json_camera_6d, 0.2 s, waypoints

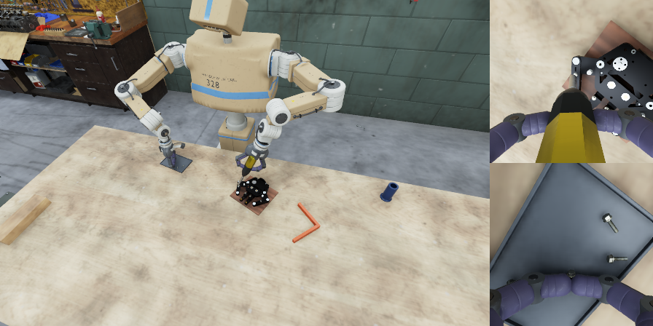R -375 7 1264, 4 68 73, 8 73 -68, 0, tips 0 -8 128, 0 7 129. L 9 26 1014, -34 63 70, 94 25 24, 28, tips 0 23 130, 0 -21 130. Base. Camera 916, -5 -68 -73
{"right": {"position": [-0.375, 0.007, 1.264], "rotation": [0.996, -0.088, 0.020, 0.078, 0.730, -0.679], "gripper": 0.000, "thumb": [0.000, -0.008, 0.128], "index": [0.000, 0.007, 0.129]}, "left": {"position": [0.009, 0.026, 1.014], "rotation": [0.026, -0.737, 0.676, 0.938, 0.251, 0.237], "gripper": 0.028, "thumb": [0.000, 0.023, 0.130], "index": [0.000, -0.021, 0.130]}, "base": [0.000, 0.000, 0.000]}

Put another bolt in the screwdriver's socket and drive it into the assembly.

{"right": {"position": [-0.376, 0.008, 1.266], "rotation": [0.996, -0.087, 0.021, 0.078, 0.731, -0.678], "gripper": 0.000, "thumb": [0.000, -0.005, 0.127], "index": [0.000, 0.002, 0.127]}, "left": {"position": [0.005, 0.020, 1.012], "rotation": [0.026, -0.737, 0.676, 0.939, 0.251, 0.237], "gripper": 0.013, "thumb": [0.000, 0.007, 0.120], "index": [0.000, 0.003, 0.116]}, "base": [0.000, 0.000, 0.000]}
